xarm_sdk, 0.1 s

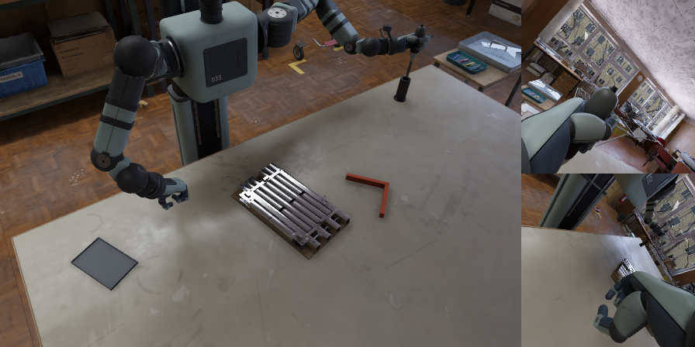R 375 -305 89, 6 1 -100, -26 97 0, 5, tips 15 27 90, 15 52 92, 5 36 62, -8 34 55. L 315 702 249, 96 26 9, 27 -96 -7, 0, tips 31 -55 85, 16 -28 61, 5 -27 61, -7 -24 56. Base. Camera 1101 -506 939, -59 38 -71, 54 84 1
right.set_servo_cartesian([375.0, -305.0, 88.6, -179.9, 3.6, -165.2])
right.set_gripper_position(52)
right.move_thumb(14.6, 26.7, 90.2)
right.move_index(14.8, 52.2, 91.6)
right.move_middle(5.3, 36.4, 62.0)
right.move_ring(-8.3, 33.9, 55.1)
left.set_servo_cartesian([314.9, 701.7, 249.1, -37.8, -83.1, -126.7])
left.set_gripper_position(0)
left.move_thumb(30.6, -55.3, 84.6)
left.move_index(16.4, -28.4, 61.5)
left.move_middle(4.8, -27.2, 61.2)
left.move_ring(-7.5, -24.3, 56.3)
base.move(0.0, 0.0, 0.0)

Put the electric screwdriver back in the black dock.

right.set_servo_cartesian([374.9, -305.3, 88.6, -180.0, 3.7, -165.2])
right.set_gripper_position(50)
right.move_thumb(14.7, 26.7, 90.1)
right.move_index(14.7, 52.3, 91.6)
right.move_middle(5.3, 36.8, 61.7)
right.move_ring(-8.3, 34.3, 55.2)
left.set_servo_cartesian([315.0, 701.6, 249.4, -39.1, -83.3, -125.4])
left.move_thumb(28.5, -60.1, 82.1)
left.move_index(18.4, -36.5, 44.6)
left.move_middle(4.9, -37.2, 47.1)
left.move_ring(-8.5, -36.3, 45.3)
base.move(0.0, 0.1, 0.0)
